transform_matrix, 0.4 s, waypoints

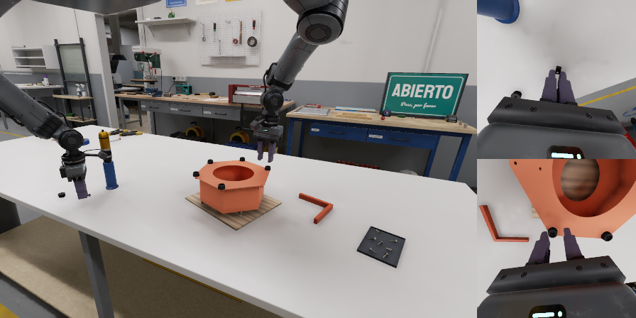R 471 -144 927, -2 4 -100, -15 99 4, 30. L 19 345 794, 2 -1 -100, -43 -90 0, 8. Base. Camera -272 -577 1221, 75 57 -33, 61 -80 2
right matrix: -0.989 -0.148 -0.021 0.471 -0.149 0.988 0.037 -0.144 0.015 0.039 -0.999 0.927; gripper: 0.030
left matrix: 0.901 -0.434 0.017 0.019 -0.434 -0.901 -0.006 0.345 0.018 -0.002 -1.000 0.794; gripper: 0.008
base: 0.000 0.000 0.000

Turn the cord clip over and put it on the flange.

right matrix: -0.794 -0.592 -0.139 0.438 -0.608 0.771 0.189 -0.109 -0.005 0.235 -0.972 0.944; gripper: 0.018
left matrix: 0.647 -0.670 0.365 0.070 -0.659 -0.732 -0.175 0.300 0.384 -0.128 -0.914 0.858; gripper: 0.000
